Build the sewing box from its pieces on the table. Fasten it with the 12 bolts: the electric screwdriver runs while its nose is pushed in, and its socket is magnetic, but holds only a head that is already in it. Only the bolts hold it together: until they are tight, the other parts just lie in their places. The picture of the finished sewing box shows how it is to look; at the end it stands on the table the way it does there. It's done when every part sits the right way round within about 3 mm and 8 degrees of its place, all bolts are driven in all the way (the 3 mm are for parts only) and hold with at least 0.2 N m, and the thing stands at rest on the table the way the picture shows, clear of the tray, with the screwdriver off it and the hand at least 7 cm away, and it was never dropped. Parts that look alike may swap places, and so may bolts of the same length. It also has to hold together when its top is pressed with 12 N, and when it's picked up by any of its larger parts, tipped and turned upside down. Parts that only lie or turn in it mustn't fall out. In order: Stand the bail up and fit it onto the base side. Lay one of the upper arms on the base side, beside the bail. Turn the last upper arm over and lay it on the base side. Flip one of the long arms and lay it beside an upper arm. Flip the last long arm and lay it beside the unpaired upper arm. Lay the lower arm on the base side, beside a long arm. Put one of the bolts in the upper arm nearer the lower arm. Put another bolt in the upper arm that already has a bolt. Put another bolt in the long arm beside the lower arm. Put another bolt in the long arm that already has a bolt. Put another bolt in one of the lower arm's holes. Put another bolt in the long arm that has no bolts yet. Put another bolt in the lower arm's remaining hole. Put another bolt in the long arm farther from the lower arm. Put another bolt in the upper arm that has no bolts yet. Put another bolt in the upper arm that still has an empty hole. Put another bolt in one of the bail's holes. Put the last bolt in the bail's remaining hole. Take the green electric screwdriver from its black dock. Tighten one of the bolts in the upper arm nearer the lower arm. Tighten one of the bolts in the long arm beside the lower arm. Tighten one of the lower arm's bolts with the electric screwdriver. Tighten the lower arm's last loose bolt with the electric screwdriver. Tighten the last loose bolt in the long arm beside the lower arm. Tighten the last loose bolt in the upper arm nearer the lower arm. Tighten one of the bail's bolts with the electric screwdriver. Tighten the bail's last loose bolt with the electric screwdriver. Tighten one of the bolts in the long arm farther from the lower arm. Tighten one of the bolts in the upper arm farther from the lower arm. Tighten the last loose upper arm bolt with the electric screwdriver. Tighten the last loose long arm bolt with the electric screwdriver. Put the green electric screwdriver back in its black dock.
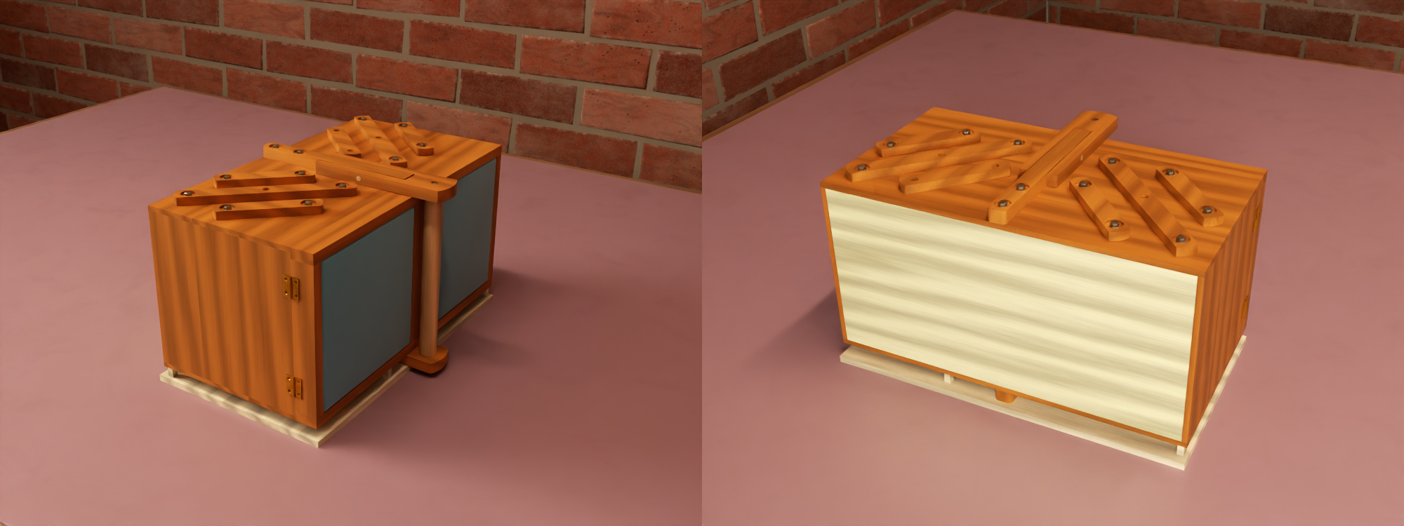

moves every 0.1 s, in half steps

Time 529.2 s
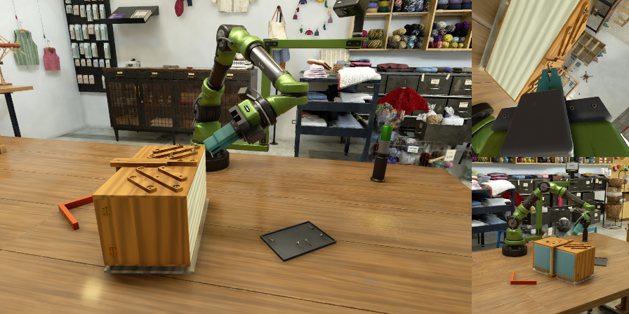C520 R483549404414549484478436426006e498489473

R414462543532478544500
R413470546540480533500
R411480549549480520500
R411490549552480514500
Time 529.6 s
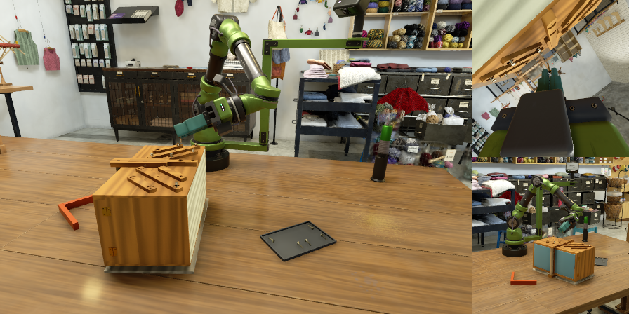C520 R467544413408535482501456410006e492481482

R418500545552482509500
R431510540547484510500
R447520533539486507500
R464526521528490505500
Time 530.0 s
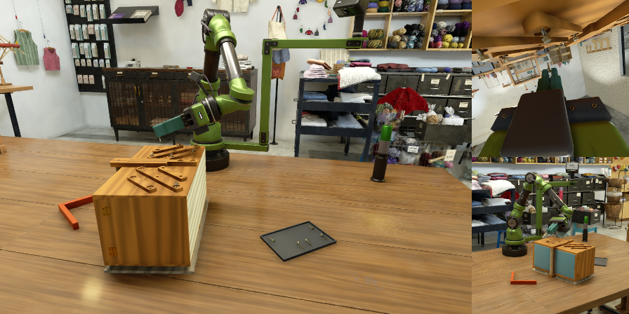C520 R451546422408535482516492402006e485476489

R477530511515494503500
R490526506
R497512502
R500502500500500500500
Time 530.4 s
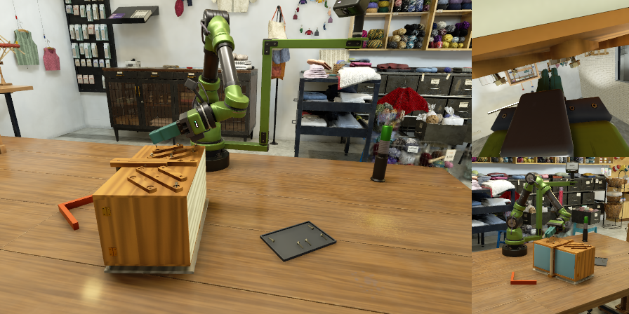C520 R448550423408535482518496402006e485477488

hold
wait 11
R500506500
R503512501
R503512501
